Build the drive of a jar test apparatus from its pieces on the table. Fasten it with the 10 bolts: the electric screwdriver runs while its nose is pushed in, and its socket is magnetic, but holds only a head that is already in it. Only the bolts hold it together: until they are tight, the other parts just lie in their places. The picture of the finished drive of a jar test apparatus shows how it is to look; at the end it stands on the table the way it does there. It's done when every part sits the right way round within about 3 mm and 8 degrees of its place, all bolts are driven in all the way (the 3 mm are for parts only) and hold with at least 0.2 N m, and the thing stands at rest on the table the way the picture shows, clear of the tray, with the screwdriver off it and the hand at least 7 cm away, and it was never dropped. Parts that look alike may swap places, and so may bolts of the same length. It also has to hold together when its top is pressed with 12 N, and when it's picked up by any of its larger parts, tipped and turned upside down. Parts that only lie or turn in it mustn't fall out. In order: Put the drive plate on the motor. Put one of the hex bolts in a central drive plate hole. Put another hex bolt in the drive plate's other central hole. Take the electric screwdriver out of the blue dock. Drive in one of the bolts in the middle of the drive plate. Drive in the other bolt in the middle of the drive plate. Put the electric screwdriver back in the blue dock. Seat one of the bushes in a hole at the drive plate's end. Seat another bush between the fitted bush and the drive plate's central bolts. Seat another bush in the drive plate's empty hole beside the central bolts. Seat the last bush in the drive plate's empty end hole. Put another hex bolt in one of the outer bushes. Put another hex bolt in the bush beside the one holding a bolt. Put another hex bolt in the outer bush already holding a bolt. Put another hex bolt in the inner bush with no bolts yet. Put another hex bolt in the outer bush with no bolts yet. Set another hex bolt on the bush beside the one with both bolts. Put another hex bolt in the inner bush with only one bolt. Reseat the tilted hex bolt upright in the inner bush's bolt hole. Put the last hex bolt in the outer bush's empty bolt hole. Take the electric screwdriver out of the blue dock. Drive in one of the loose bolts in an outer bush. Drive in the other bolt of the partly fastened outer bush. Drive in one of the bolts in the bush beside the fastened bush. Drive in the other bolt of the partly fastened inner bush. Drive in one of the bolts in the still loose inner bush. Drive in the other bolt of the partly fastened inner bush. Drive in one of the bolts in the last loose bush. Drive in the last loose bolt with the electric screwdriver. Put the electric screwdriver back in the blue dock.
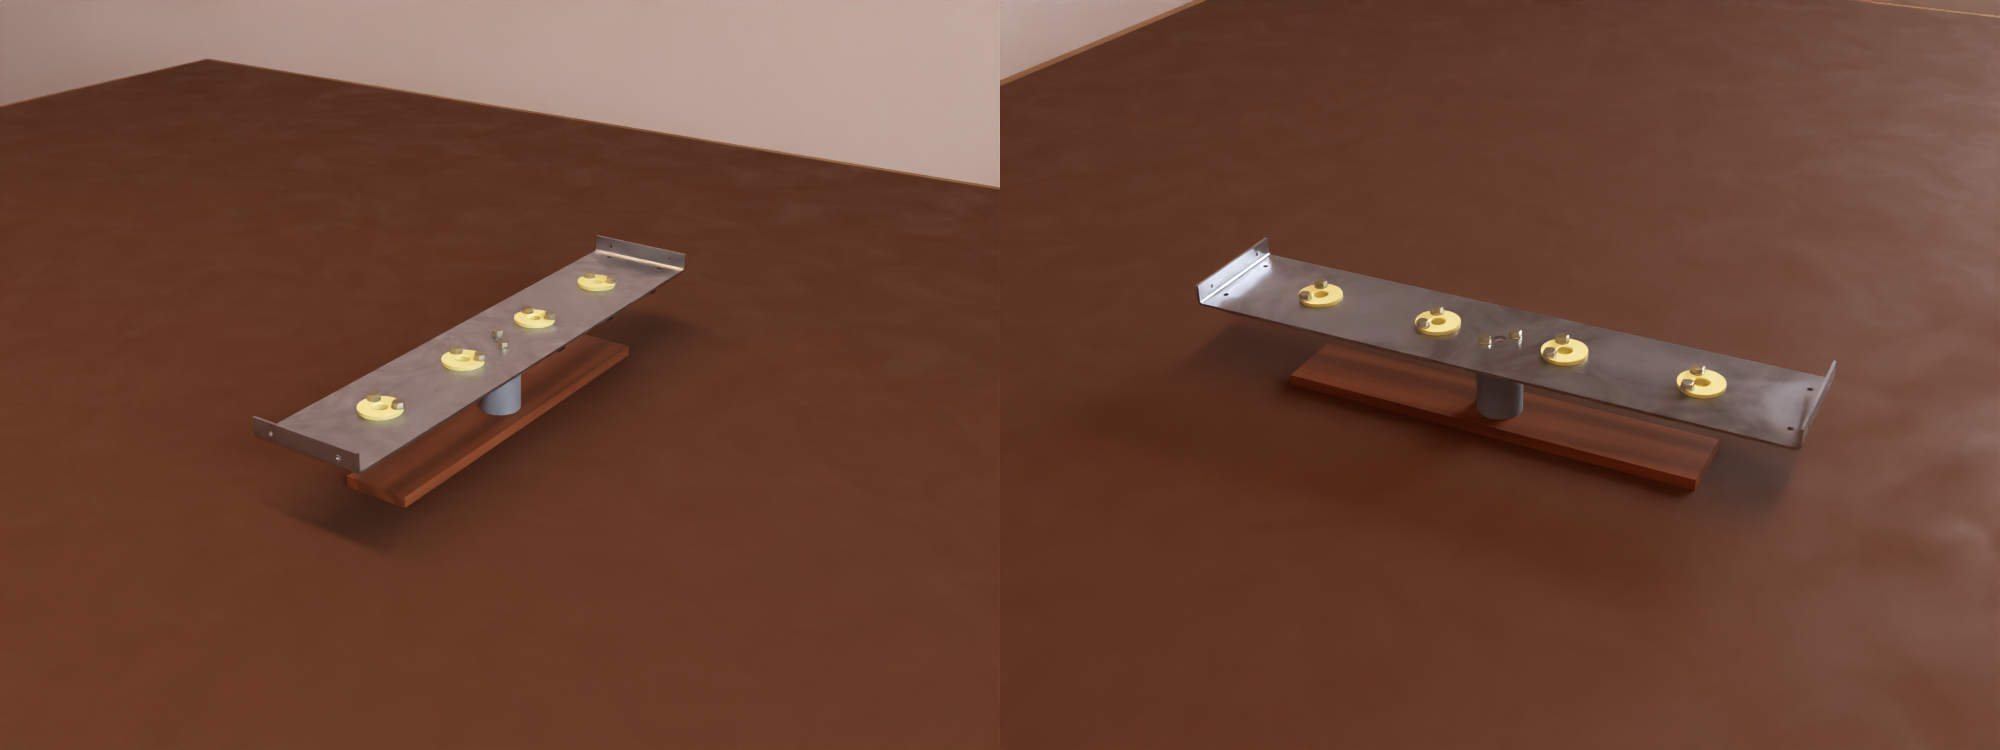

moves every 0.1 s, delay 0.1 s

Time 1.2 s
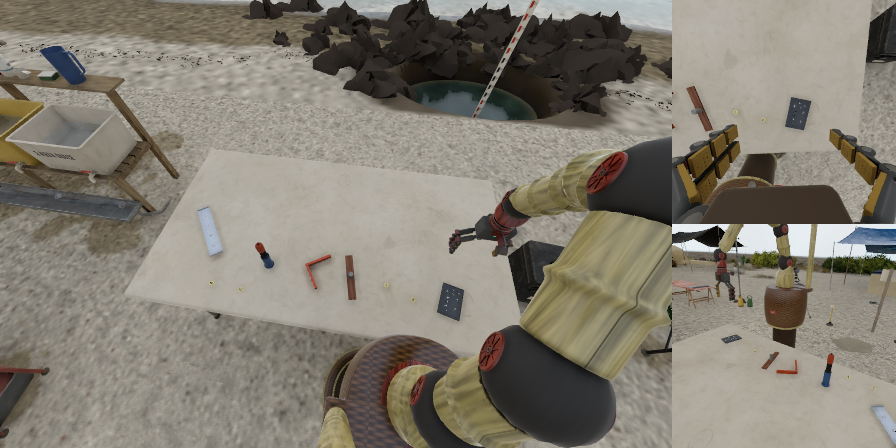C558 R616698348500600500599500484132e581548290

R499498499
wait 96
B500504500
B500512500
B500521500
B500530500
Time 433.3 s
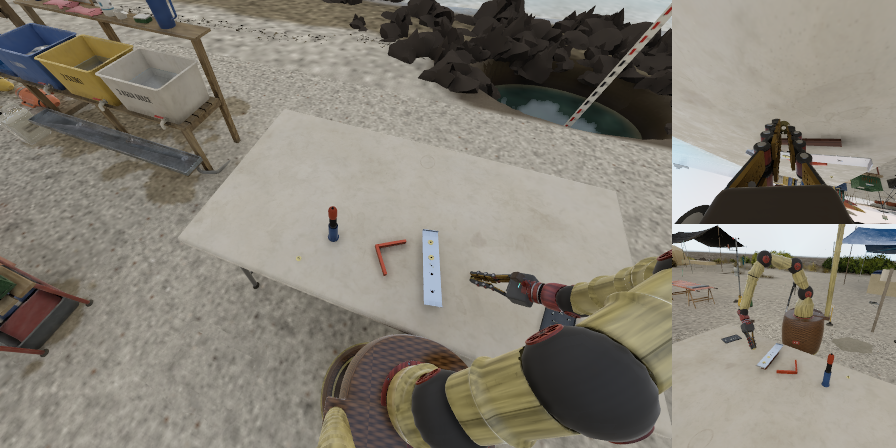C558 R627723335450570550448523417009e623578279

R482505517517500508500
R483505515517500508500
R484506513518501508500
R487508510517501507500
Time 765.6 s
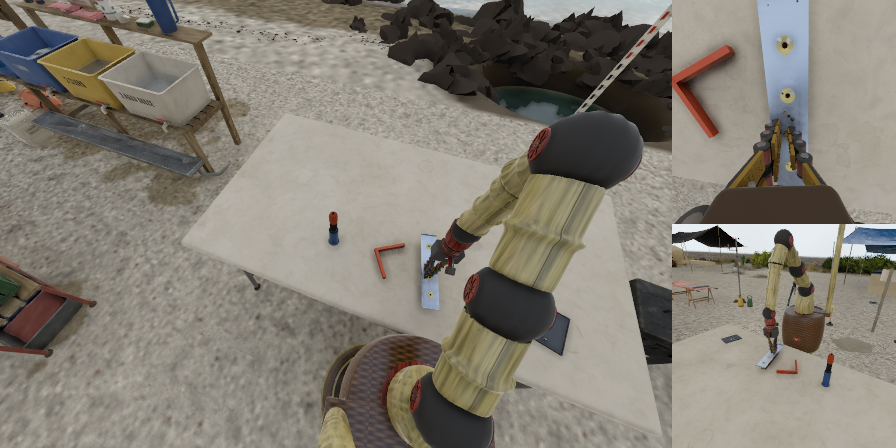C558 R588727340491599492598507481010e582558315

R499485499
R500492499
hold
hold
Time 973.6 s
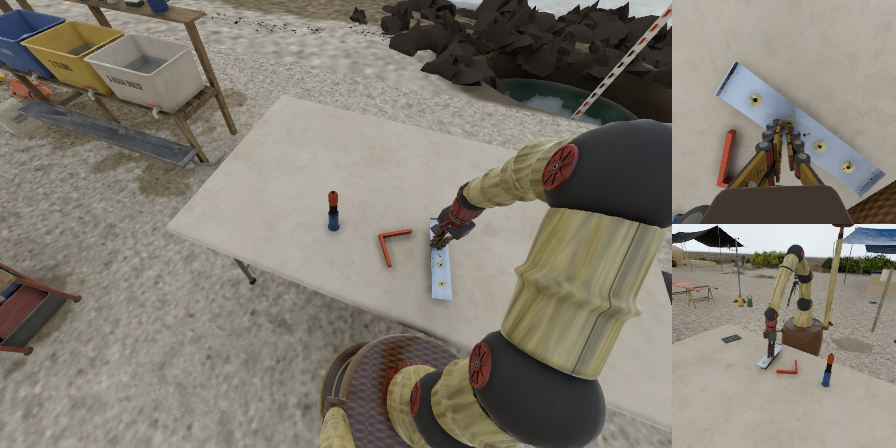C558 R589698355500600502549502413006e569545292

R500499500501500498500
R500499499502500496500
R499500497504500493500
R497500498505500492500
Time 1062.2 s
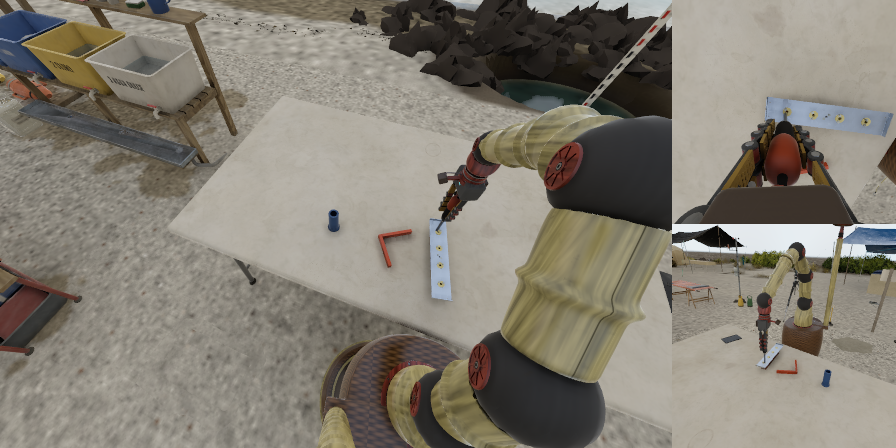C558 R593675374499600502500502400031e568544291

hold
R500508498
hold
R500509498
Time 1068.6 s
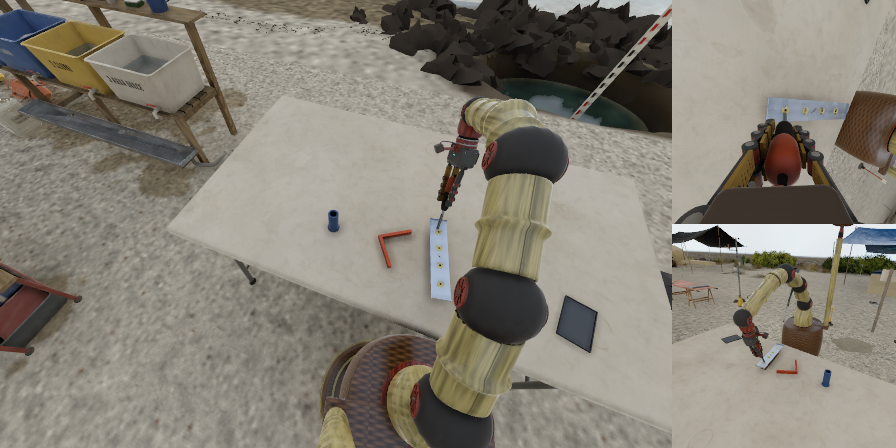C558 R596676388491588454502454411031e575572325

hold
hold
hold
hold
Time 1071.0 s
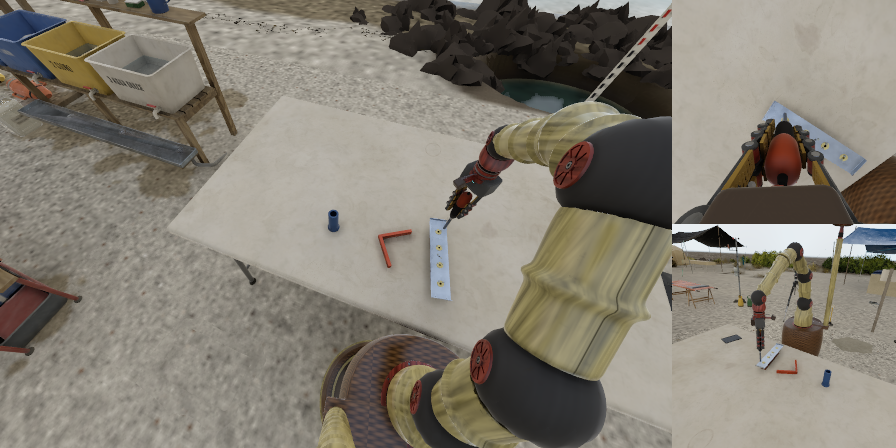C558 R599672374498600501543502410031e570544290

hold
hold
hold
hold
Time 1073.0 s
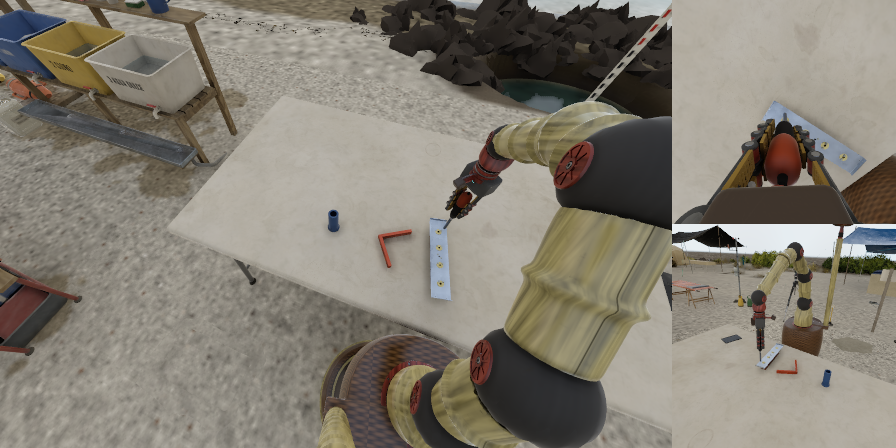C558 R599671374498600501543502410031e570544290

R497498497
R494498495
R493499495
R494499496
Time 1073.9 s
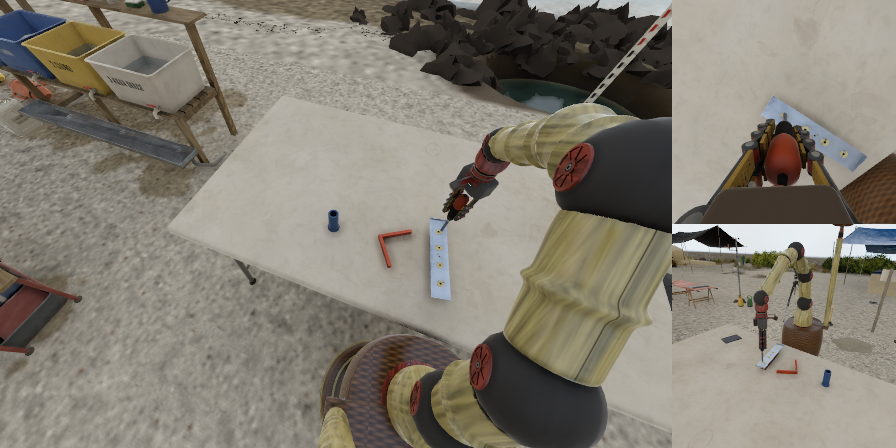C558 R597672372498600501543502410031e569543289

hold
R500498499
R500500499
R500502499
R500501499500506500500
R500499499500514500500
R500499499500518500500
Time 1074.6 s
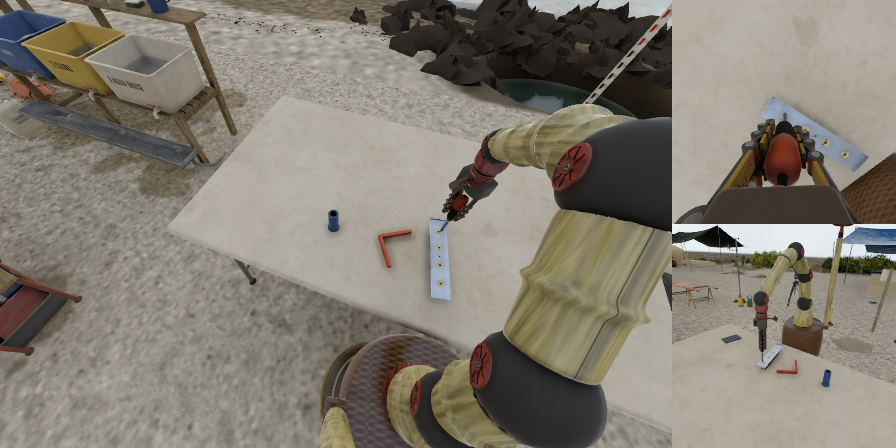C558 R597673372498600501540502408031e569543290

R500498499500519500500
R500498499500519500500
R500498499500518500500
R500498499500512500500
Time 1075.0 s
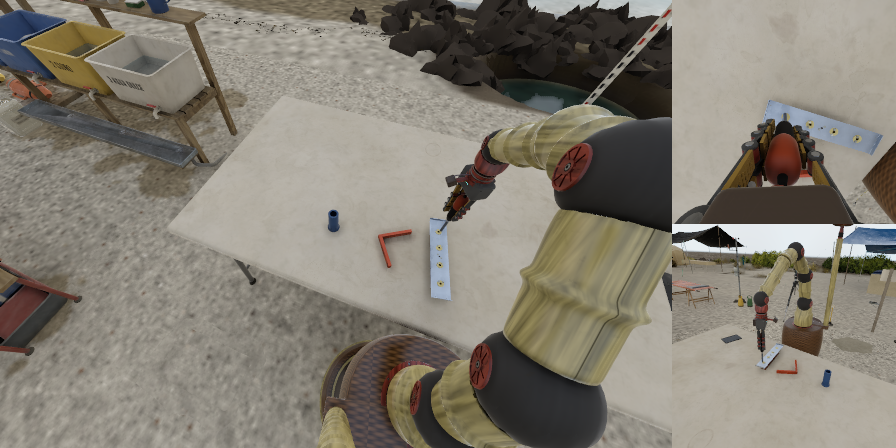C558 R597673373498600502513502401031e569543290

hold
hold
hold
hold
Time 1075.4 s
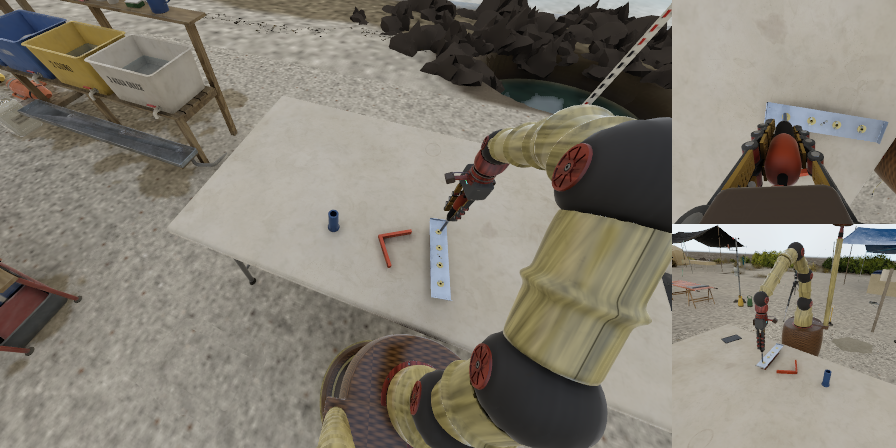C558 R597673373499600502503502400031e569543290

hold
R500499499
R500503499
R500506499
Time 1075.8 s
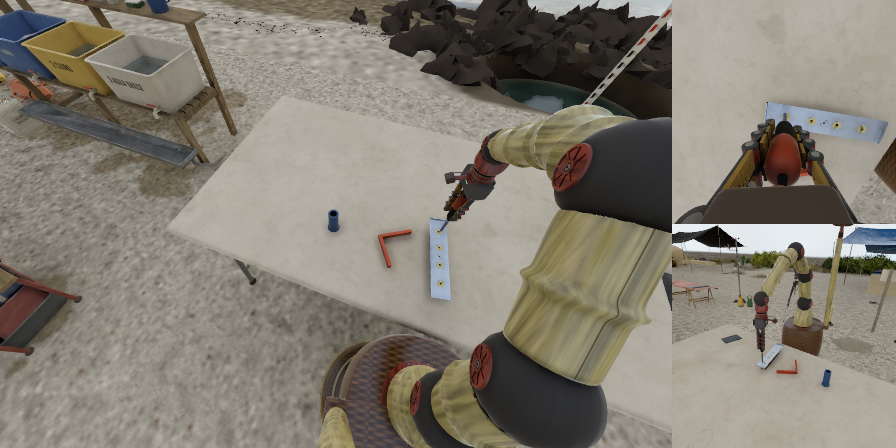C558 R597673373499600502503502400031e569543290

R500506499
hold
R500504499
R500505498
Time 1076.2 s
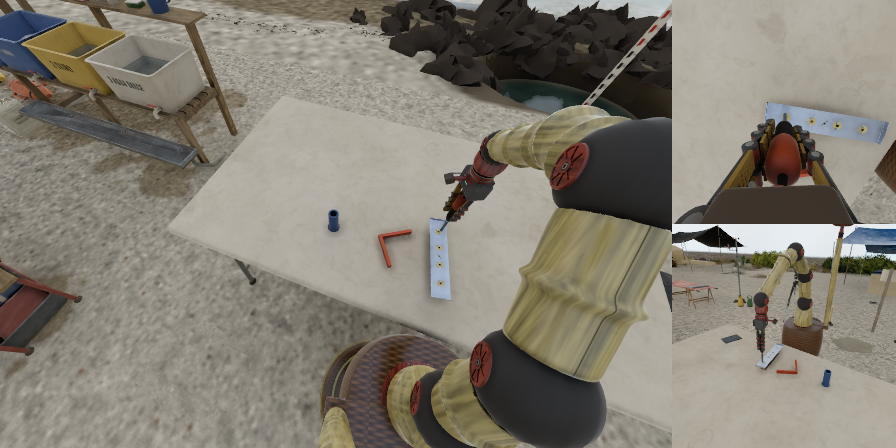C558 R597674374498600502503502400031e569544291

hold
R500505498
R500506499
hold
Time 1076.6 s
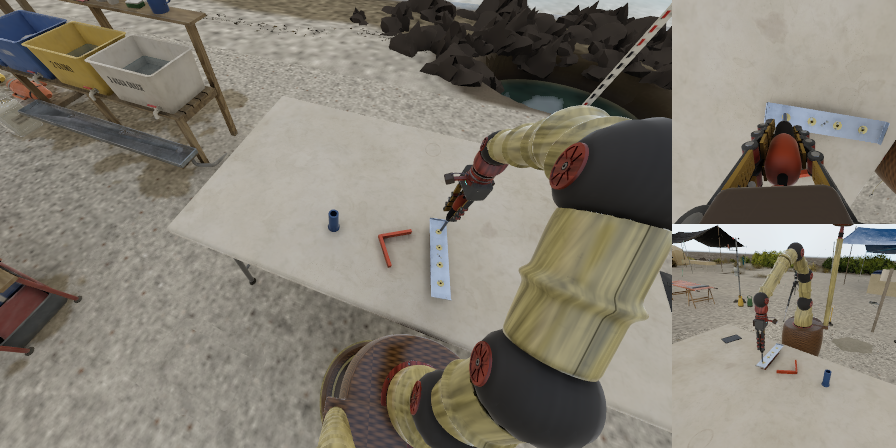C558 R597674374498600502503502400031e569544291

R499507498
R499507498
R499508498
hold
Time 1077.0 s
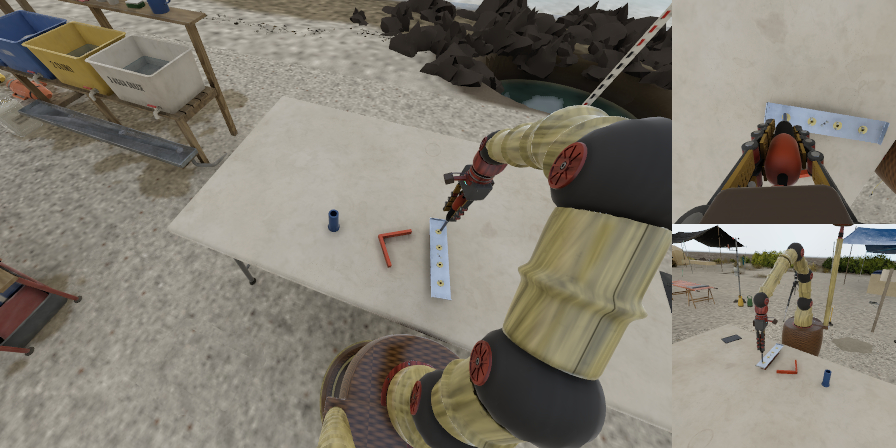C558 R597675374499600502503502400031e569544292

hold
R500509498
R500510498
hold
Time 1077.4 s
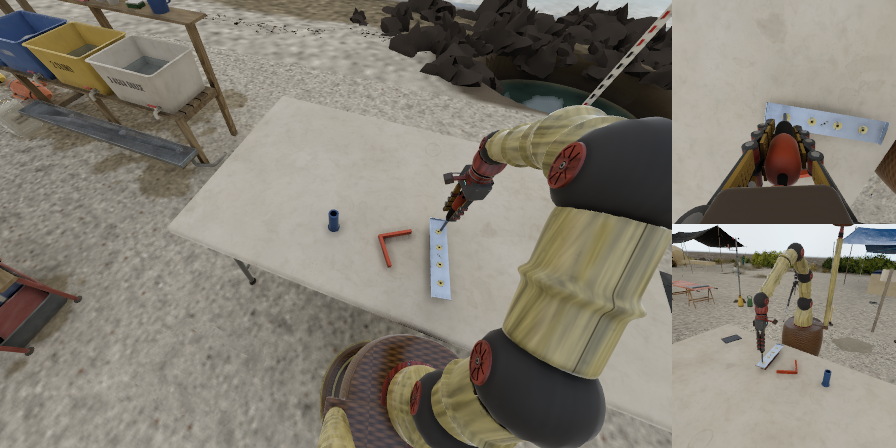C558 R598675374499600501503501400031e570545292

hold
R500511498
hold
R499512497
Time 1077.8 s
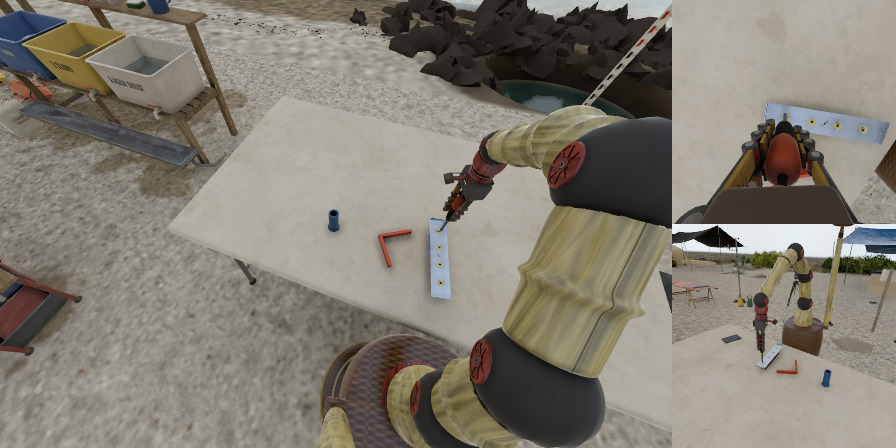C558 R598675374499600501503501400031e570545293

hold
R499513497
R500513498
R500514498
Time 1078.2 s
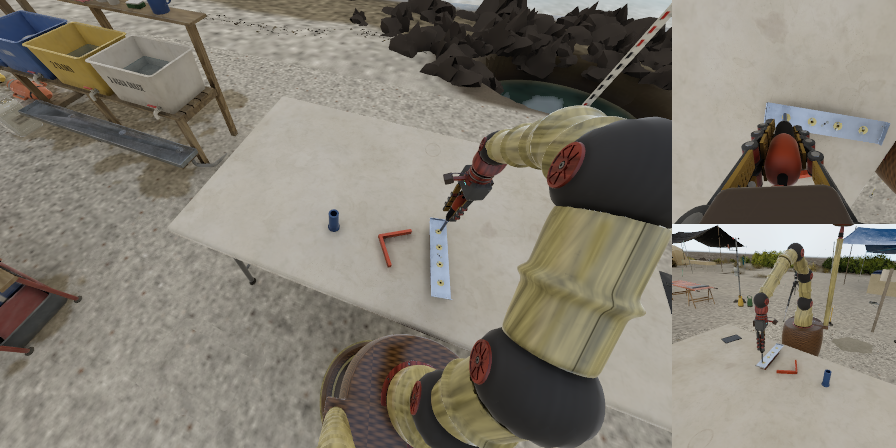C558 R598675375499600502503502400031e570545293

hold
R499514497
hold
hold
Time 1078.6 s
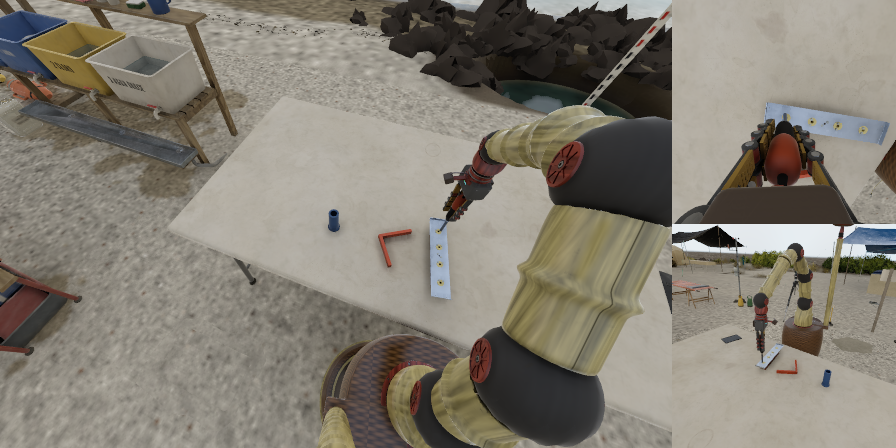C557 R598675375499600501503501400031e570545294

hold
hold
hold
hold
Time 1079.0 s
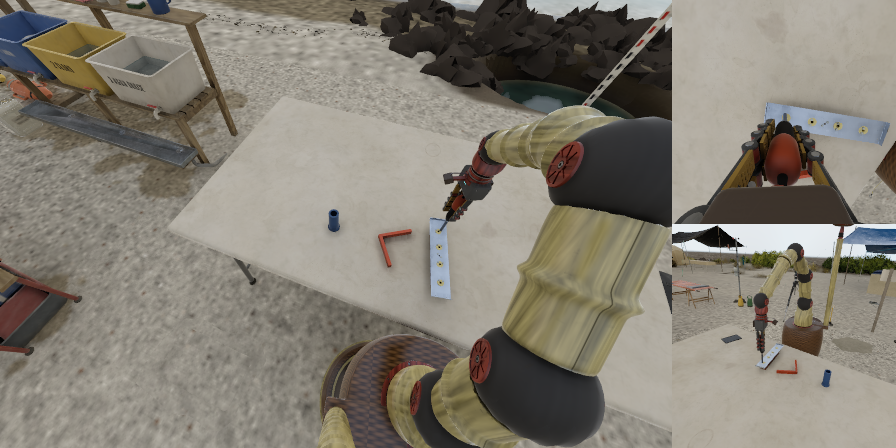C558 R598675375499600501503501400031e570545294

hold
hold
hold
hold
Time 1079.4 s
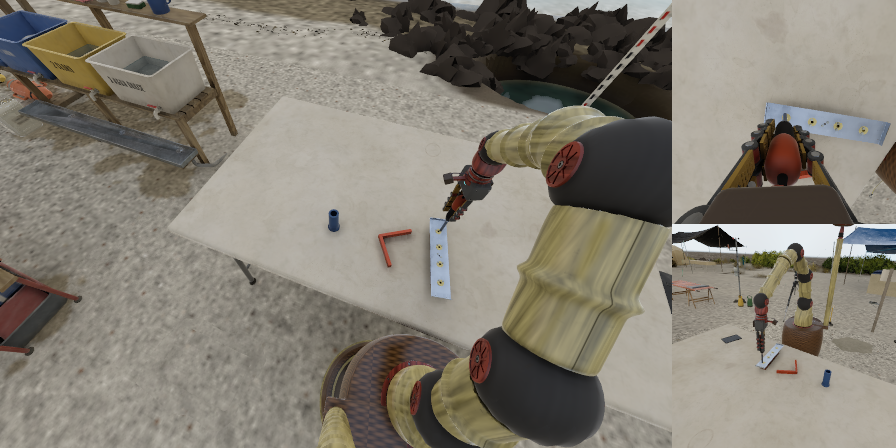C558 R598675375499600501503501400031e570545294

hold
hold
hold
hold
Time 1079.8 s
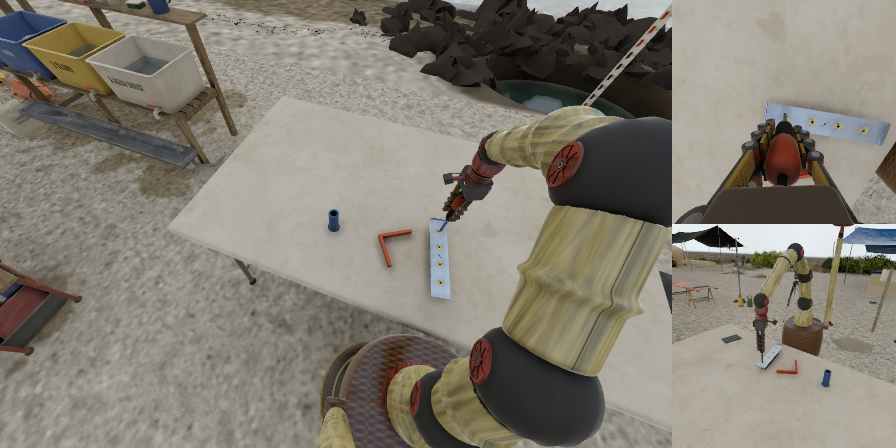C558 R598675375499600501503501400031e570545293

hold
hold
hold
hold
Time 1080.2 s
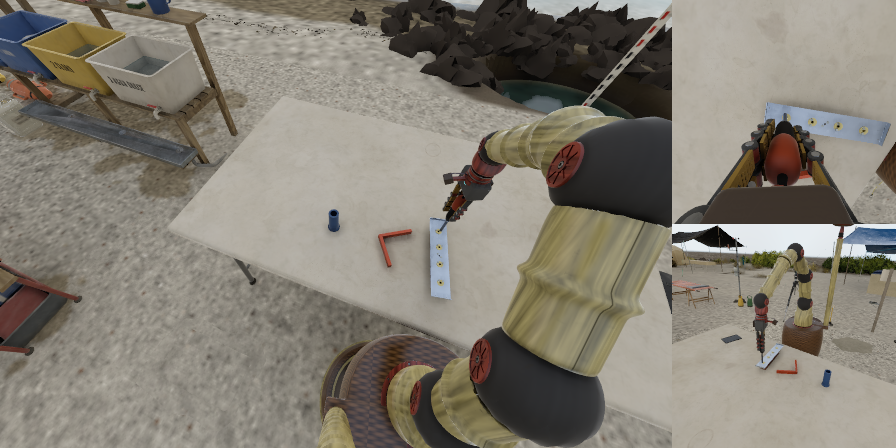C558 R598675375499600502503502400031e570545293

hold
hold
hold
hold
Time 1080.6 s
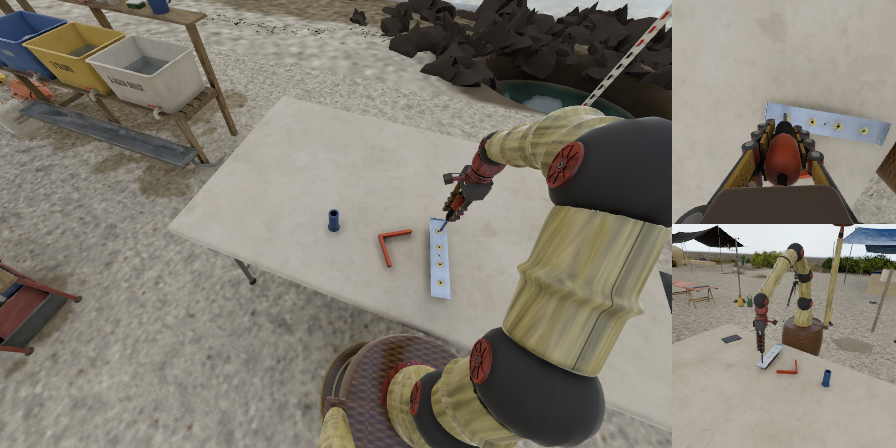C558 R598675375499600502503502400031e570545293

hold
hold
hold
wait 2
R499510497
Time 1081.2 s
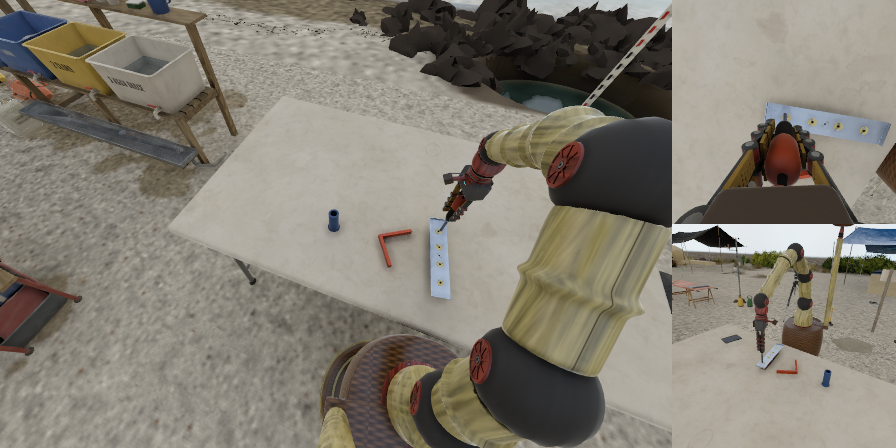C558 R598675375499600502503502400031e570545293

R499504497
R500499499499500500500
R500496503497500501500
R501496508492500502500
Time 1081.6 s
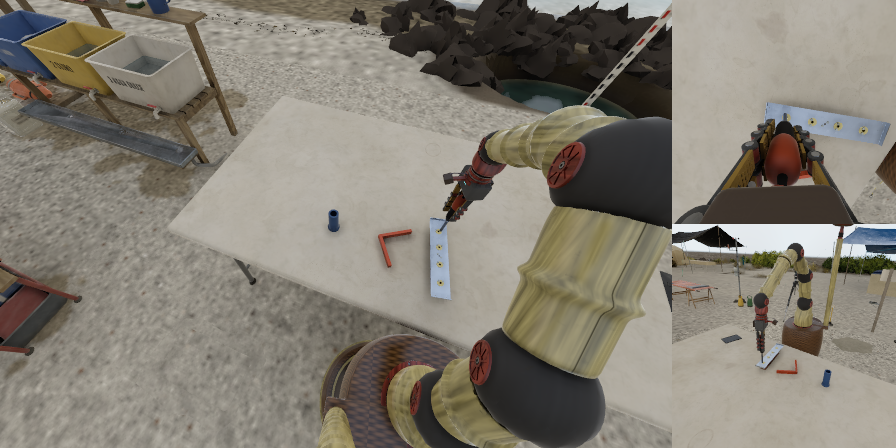C558 R597675374499600501503501400031e569545292

R502499514487500502500
R503500519484500503500
R504501520484500503500
R504502518485500503500
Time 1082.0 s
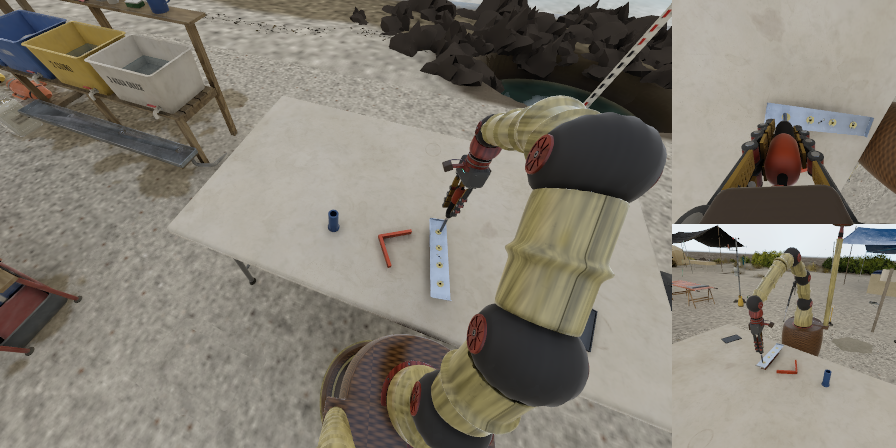C558 R598675379495598481503481402031e572553306

R504503516485500502500
R503501514487500502500
R501497511490500501500
R500495505494500501500
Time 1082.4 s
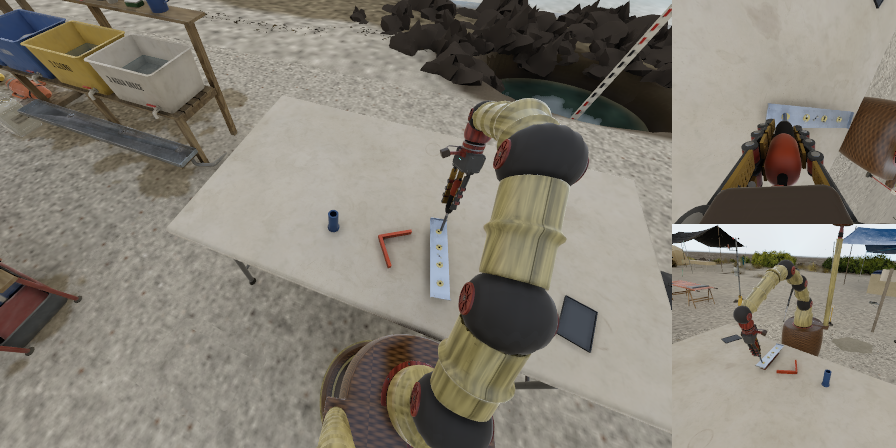C558 R599677386491591459505459409031e576570322

R500496501
R500498499
hold
hold
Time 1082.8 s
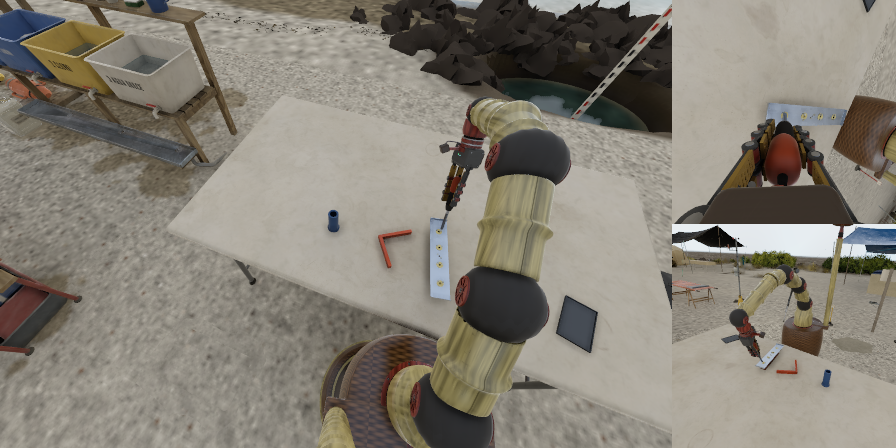C558 R599676388491588454505454411031e577574326

hold
hold
hold
hold
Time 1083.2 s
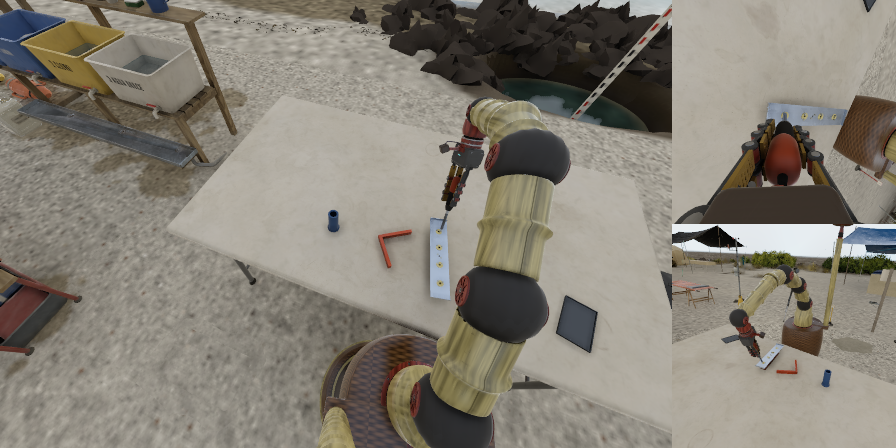C558 R599676388491588454505454411031e577574326

hold
hold
hold
hold
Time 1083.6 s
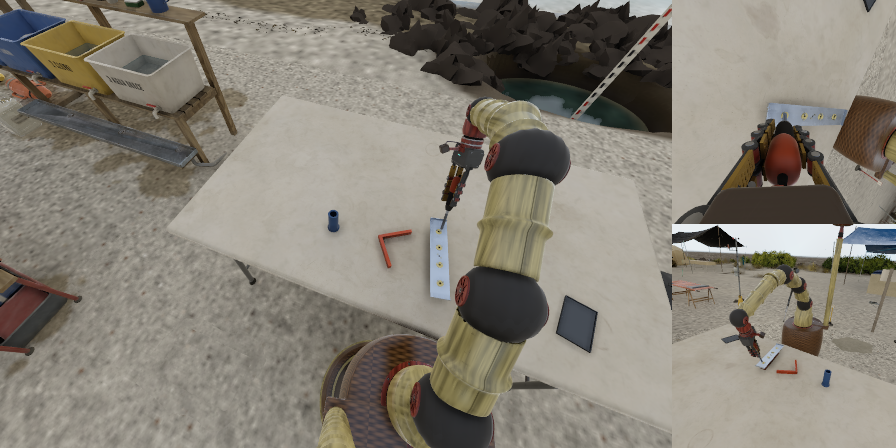C558 R599676388491588454505454411031e577574326

hold
hold
hold
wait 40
R499494495502499500500
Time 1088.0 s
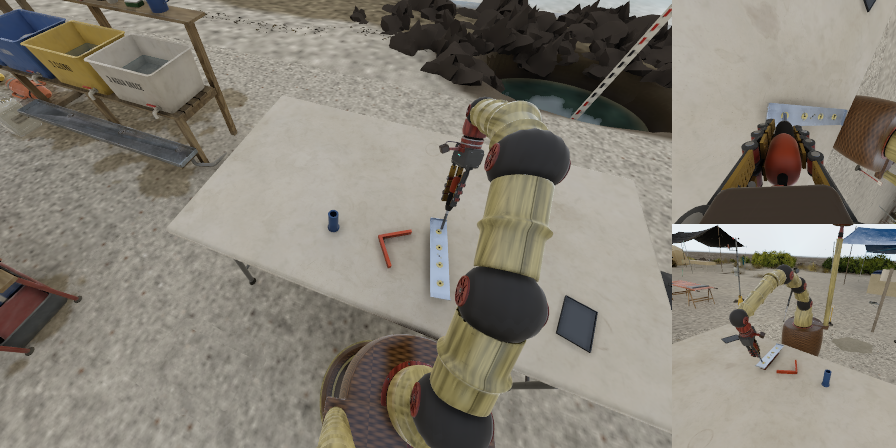C558 R599676388491588454505454411031e577574326

R499489490505497500500
R498485482509494501500
R497487473512492502500
R497490469514490502500
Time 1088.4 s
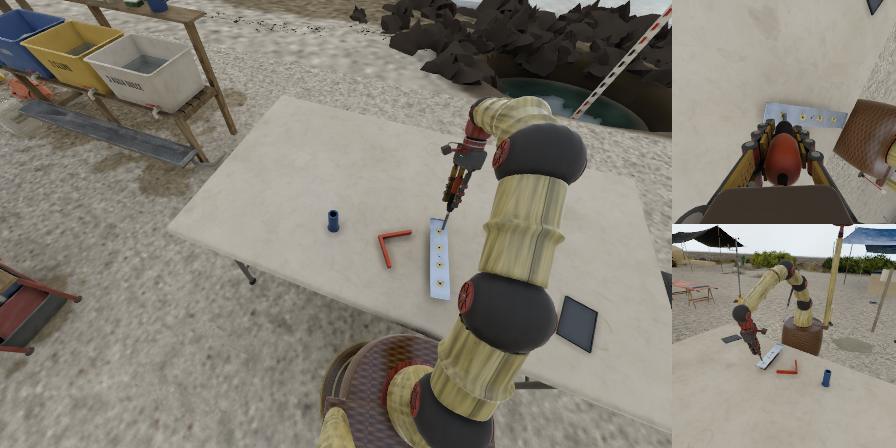C558 R599673384492591460509460409031e576566319

R497492468515489501500
R497493468515489500500
R496493468514489500500
R496493469513489500500
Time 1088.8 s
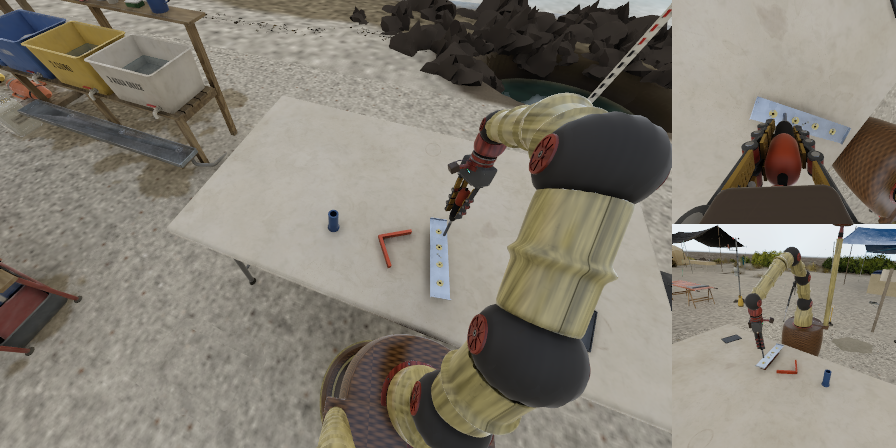C558 R598671371495598480524482405031e571549299

R497494471513489499500
R498498476511491499500
R498502484507495499500
R499504492502498500500
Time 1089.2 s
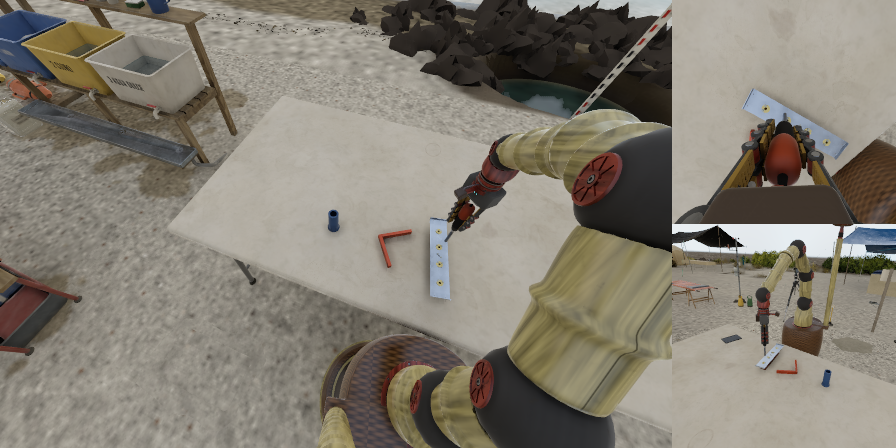C558 R597670360498600499539500408031e567539281

R500501498500499500500
hold
R500497498
hold
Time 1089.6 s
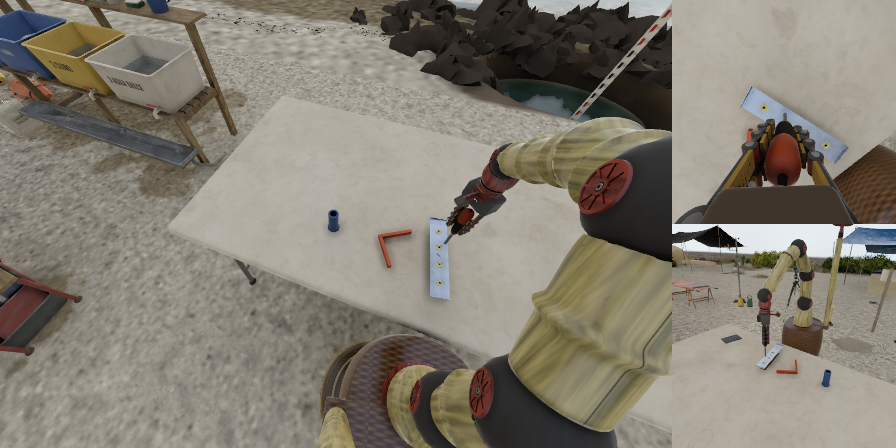C558 R597671358498600501541502409031e567539279

hold
hold
hold
hold
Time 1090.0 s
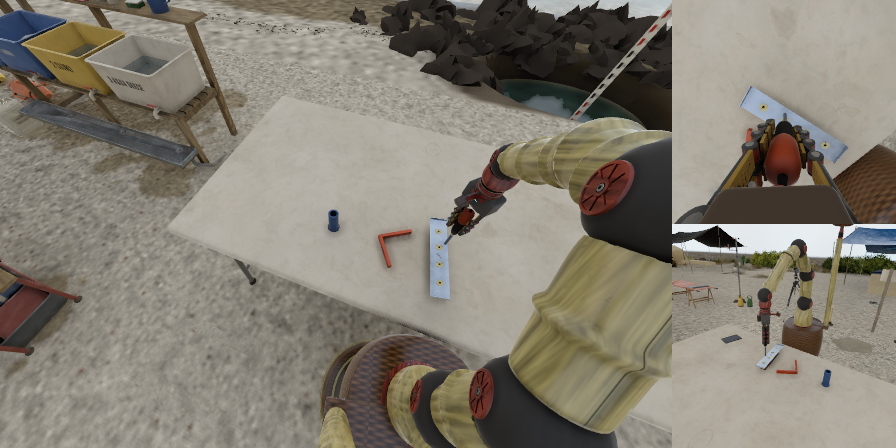C558 R597671358498600501541502409031e567538279

hold
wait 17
R497498497
R494498495
R493499494
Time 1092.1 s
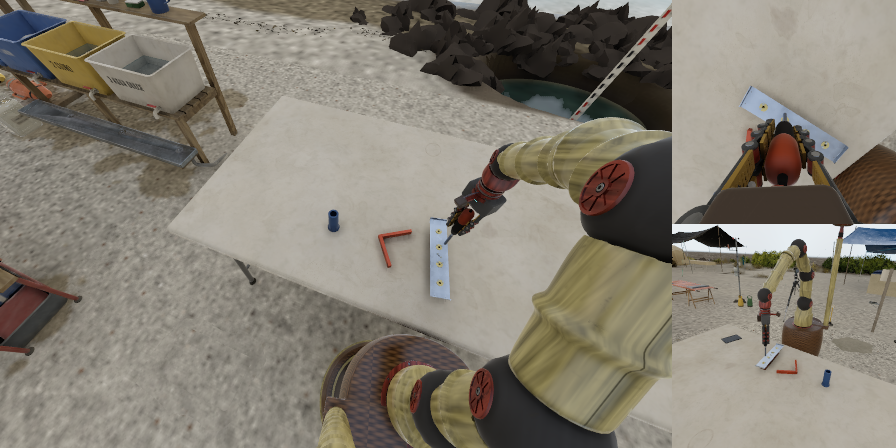C558 R596671358498600501541502409031e566538279

R494500495
R496500497
hold
hold
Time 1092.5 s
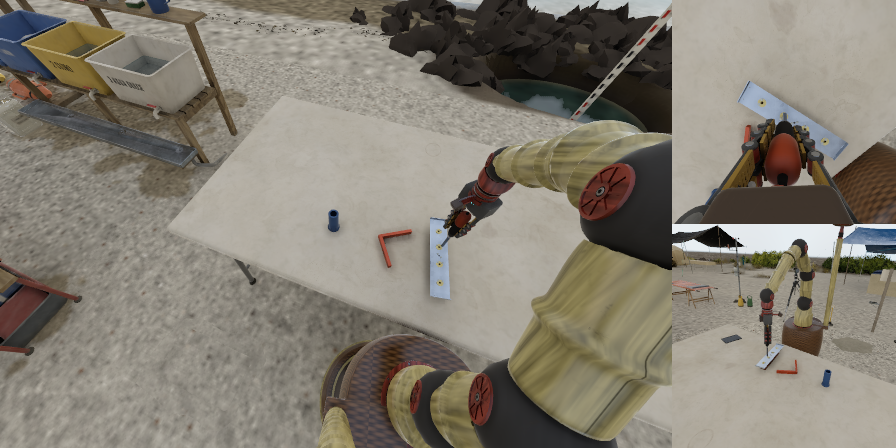C558 R594672356498600501541502409031e565538278

hold
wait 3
R500500500
R500502500
R500501500501507500500
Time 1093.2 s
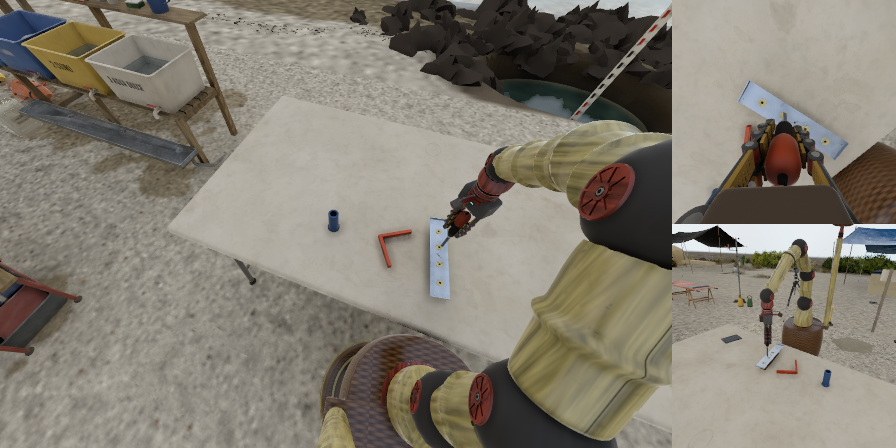C558 R594672357498600501541502409031e565538278

R500500499501514500500
R500500499500518500500
R501500499500519500500
R501500499500519500500
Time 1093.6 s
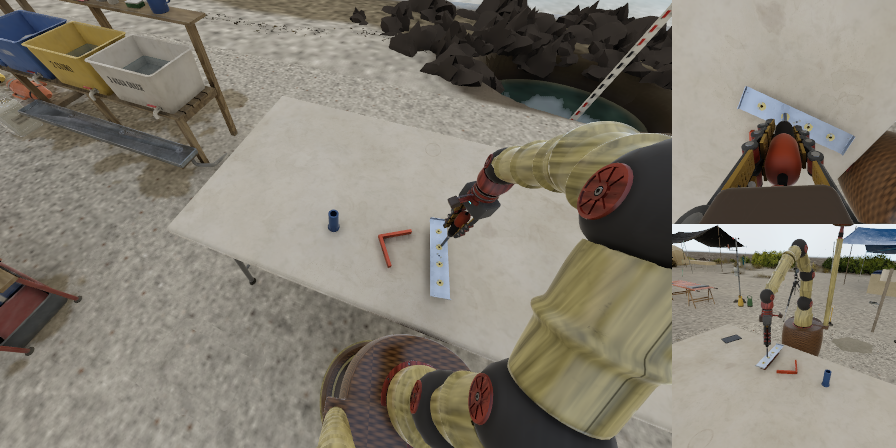C558 R594673357499600502525502403031e566538278

R501500498500518500500
R500498498500512500500
hold
R500498499
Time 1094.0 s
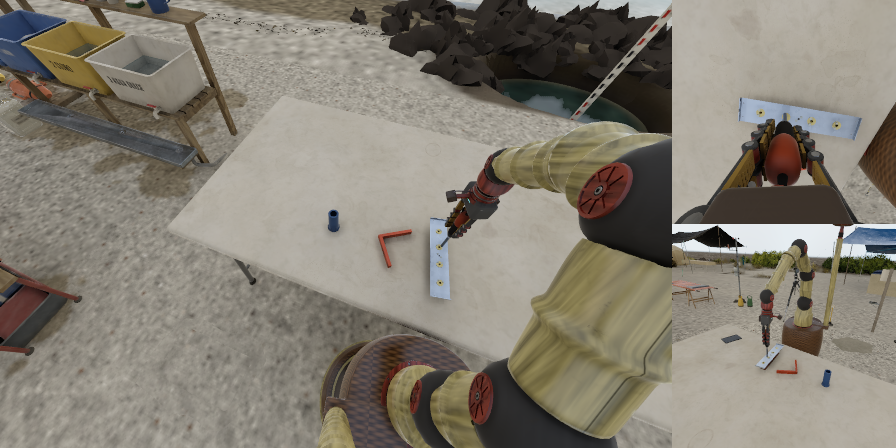C558 R595673357499600502501502400031e566538278

hold
hold
hold
hold
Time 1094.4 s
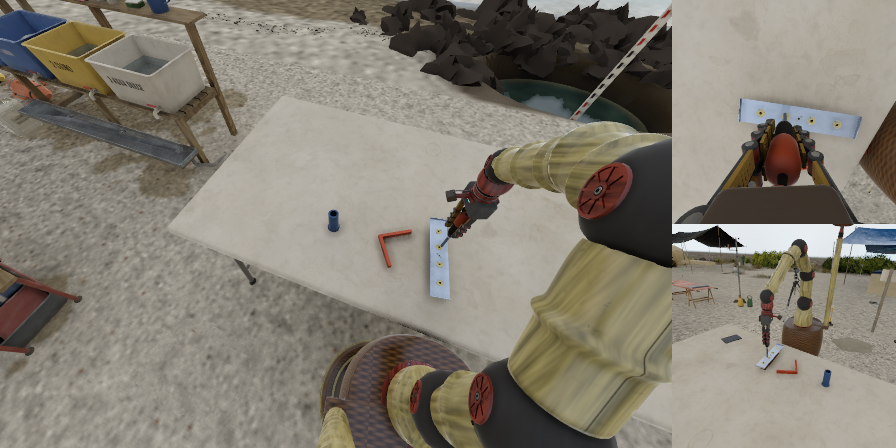C558 R595673357499600502500502400031e566538278

R500502499
R500505499
R500505499
hold
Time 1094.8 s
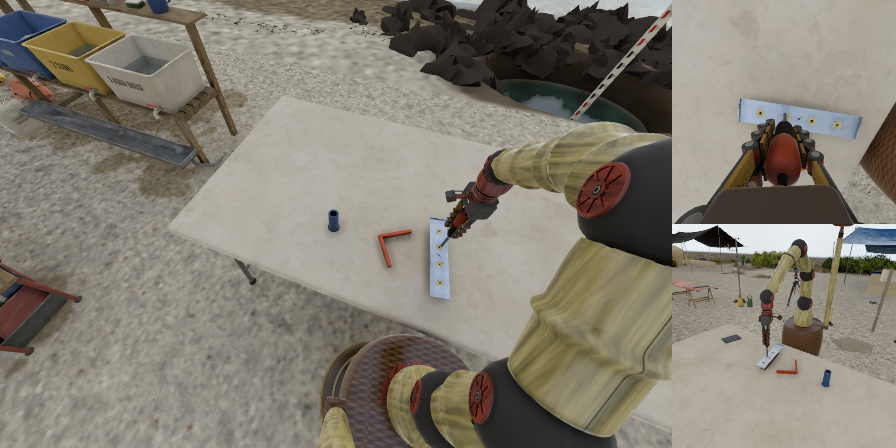C558 R595674357499600502500502400031e566539279

R500503498
hold
R500503498
R500503498
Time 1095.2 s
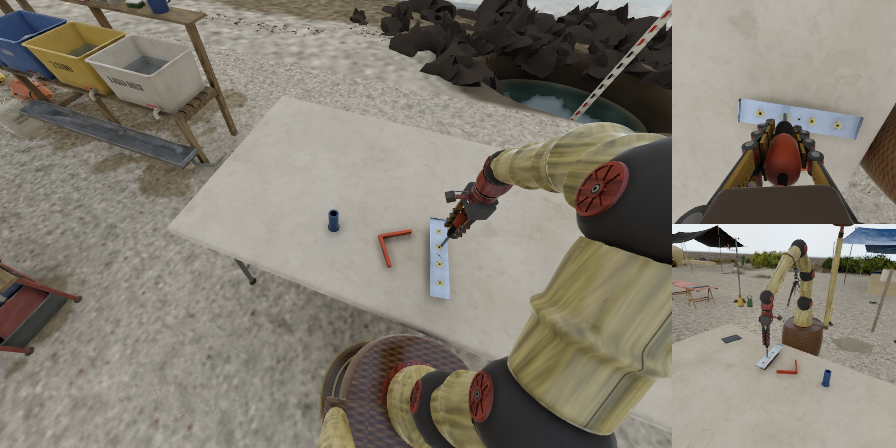C558 R595674357499600502500502400031e566539279

hold
hold
R500503498
R500504498
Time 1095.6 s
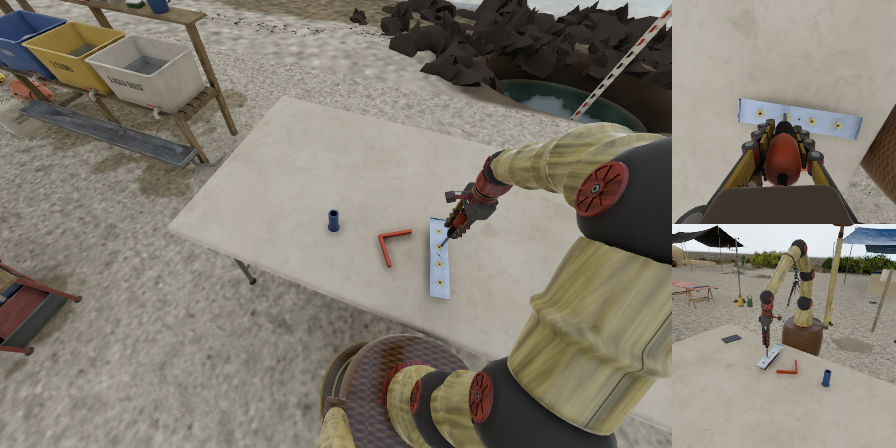C558 R595675357499600502500502400031e566539279

hold
hold
R500504499
hold
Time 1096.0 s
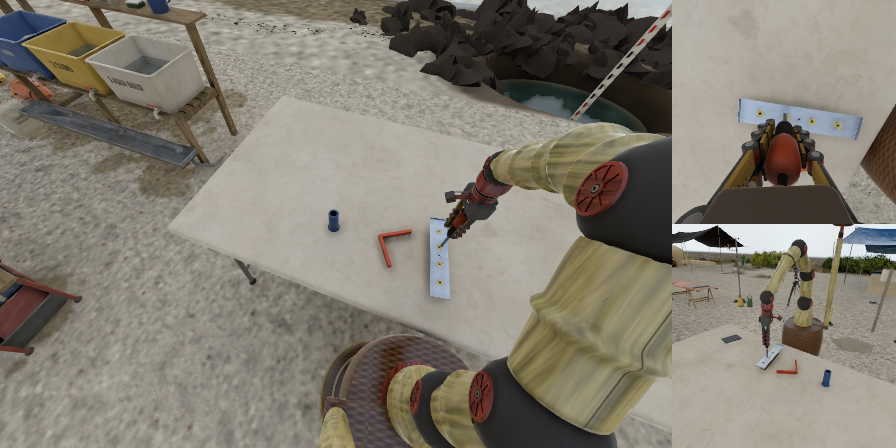C558 R595675357499600502500502400031e566539280

hold
R500504498
hold
R500505498
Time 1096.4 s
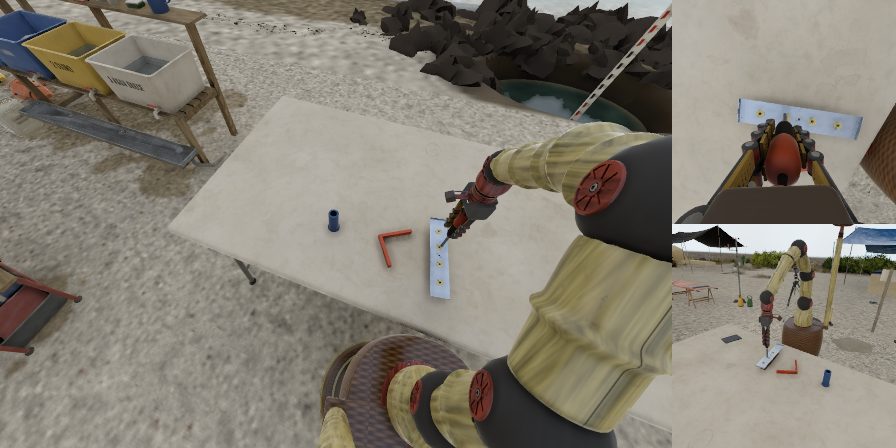C558 R595675358499600502500502400031e566539280

hold
hold
R500505498
hold
